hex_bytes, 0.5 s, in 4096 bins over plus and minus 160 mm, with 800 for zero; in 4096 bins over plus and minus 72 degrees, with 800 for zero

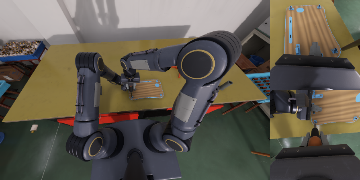R -28 532 342, 0 100 -1, 100 0 9, 34. L -4 692 420, 76 63 -13, -17 0 -99, 0. Base. Camera 718, 0 86 51, 100 0 0

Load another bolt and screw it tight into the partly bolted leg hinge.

8037F88FD800800800C7F800800800800800800F76800800800
